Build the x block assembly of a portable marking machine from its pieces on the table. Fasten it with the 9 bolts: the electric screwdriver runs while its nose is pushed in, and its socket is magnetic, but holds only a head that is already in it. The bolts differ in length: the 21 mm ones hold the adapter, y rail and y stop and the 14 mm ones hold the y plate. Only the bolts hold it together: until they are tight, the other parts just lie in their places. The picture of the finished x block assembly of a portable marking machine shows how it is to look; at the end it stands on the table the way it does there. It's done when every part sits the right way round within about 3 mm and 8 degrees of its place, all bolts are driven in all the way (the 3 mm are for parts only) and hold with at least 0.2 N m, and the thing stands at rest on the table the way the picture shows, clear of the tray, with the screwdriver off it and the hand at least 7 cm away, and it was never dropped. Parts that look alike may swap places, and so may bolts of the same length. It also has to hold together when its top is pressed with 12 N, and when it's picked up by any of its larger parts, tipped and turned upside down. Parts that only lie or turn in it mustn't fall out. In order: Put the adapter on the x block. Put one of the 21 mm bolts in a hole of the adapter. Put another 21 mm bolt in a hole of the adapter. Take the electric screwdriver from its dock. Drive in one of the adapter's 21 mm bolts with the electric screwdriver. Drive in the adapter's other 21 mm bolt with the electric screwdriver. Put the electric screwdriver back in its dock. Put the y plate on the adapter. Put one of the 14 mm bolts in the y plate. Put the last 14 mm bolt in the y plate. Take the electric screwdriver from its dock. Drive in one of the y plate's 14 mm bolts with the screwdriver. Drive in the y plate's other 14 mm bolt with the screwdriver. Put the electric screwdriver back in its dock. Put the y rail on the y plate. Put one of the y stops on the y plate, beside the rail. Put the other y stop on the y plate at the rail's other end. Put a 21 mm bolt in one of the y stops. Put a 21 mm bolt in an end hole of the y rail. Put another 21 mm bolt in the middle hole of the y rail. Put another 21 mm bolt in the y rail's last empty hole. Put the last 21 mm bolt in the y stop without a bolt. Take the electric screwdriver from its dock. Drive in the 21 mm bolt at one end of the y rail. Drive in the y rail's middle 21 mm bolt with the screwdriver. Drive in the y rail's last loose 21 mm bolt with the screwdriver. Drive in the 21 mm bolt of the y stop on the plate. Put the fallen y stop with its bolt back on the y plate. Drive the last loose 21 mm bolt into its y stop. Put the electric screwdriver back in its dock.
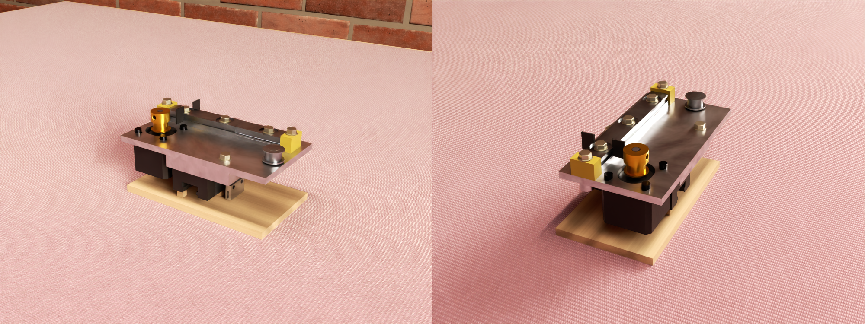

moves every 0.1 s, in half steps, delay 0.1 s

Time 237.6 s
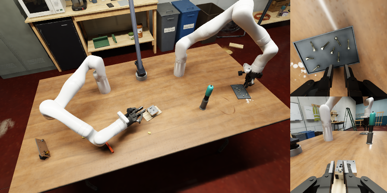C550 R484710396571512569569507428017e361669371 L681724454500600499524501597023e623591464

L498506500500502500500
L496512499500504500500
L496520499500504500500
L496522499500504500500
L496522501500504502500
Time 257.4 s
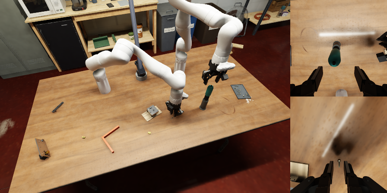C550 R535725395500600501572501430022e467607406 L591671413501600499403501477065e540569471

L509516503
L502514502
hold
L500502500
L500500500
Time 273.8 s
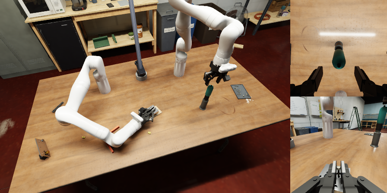C550 R501718401565513575576499435008e380677365 L593674414501600499403501475065e540570469

hold
R500502498
R498502500
R498502502
hold
R502502500
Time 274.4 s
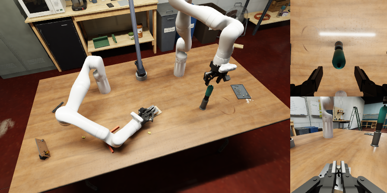C550 R501718402565513575576499435008e380677365 L593674414501600499403501475065e540570469

hold
R500504498
R498506498
hold
R496508499
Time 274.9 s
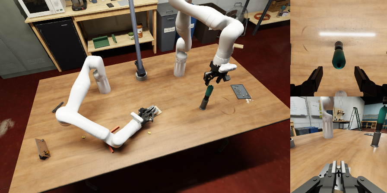C550 R501718401565512575576499435008e380677365 L593674414501600499403501475065e540570469

R496510501
hold
R500502500
R500502500
R500506500
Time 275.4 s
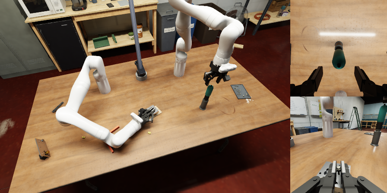C550 R501720401565513575576499435008e380678365 L593674414501600499403501475065e540570469

R500506500
hold
hold
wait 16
R500500500500500500514
R500500500500500500505
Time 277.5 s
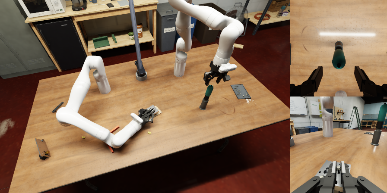C550 R501721401565513575576499435008e380678365 L593674414501600499403501475065e540570469

hold
hold
hold
hold
hold
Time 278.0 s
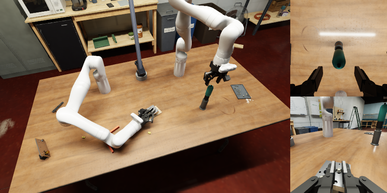C550 R501721401565513575576499435013e380678365 L593674414501600499403501475065e540570469

R500498498
R497494496
R495490493
R490484488
R486480480
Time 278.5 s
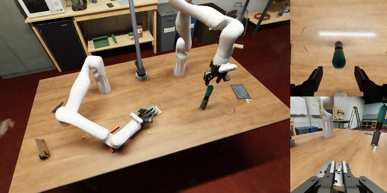C550 R500719400565513575576499435013e380678365 L593674414501600499403501475065e540570469

R481472475
R475464474
R477466474
R482476481
R490486490
